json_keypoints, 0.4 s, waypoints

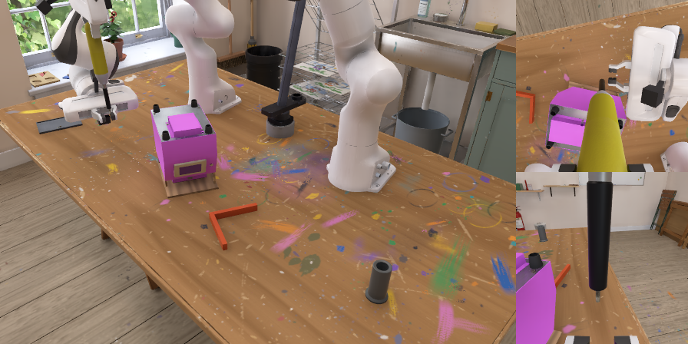R 577 -100 213, 21 97 -16, 98 -21 1, 16. L 583 -74 452, -2 0 -100, -19 -98 0, 34. Camera 1031 974 735, -58 -61 -54, -73 69 0
{"right": {"points": [551.4, -215.9, 231.9, 559.0, -96.3, 213.0, 594.1, -103.9, 213.3]}, "left": {"points": [585.0, -73.8, 571.8, 577.8, -99.9, 451.9, 587.9, -47.3, 451.8]}}

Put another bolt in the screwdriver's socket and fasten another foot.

{"right": {"points": [542.1, -274.0, 226.2, 550.5, -159.8, 186.8, 581.1, -162.7, 198.6]}, "left": {"points": [567.0, -45.8, 573.1, 559.8, -53.1, 453.1, 572.7, -37.8, 453.1]}}
